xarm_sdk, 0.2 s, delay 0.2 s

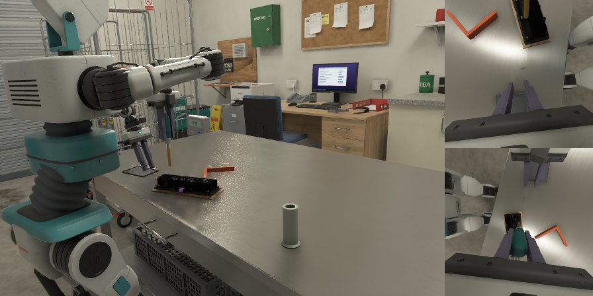R 415 -27 205, -3 -2 -100, 100 -5 -3, 30. L 442 140 46, 2 -35 -94, -100 -7 0, 30. Base. Camera -490 -983 472, 77 59 -25, 59 -80 -6
right.set_servo_cartesian([414.9, -26.8, 205.3, -178.2, 1.3, 87.4])
right.set_gripper_position(201)
left.set_servo_cartesian([441.9, 140.2, 46.2, 179.8, -20.3, -86.0])
left.set_gripper_position(198)
base.move(0.0, 0.0, 0.0)

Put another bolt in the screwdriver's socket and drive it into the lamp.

right.set_servo_cartesian([432.4, -55.5, 214.2, -173.2, 4.5, 53.0])
right.set_gripper_position(0)
left.set_servo_cartesian([424.0, 109.7, 51.1, 180.0, -5.3, -55.5])
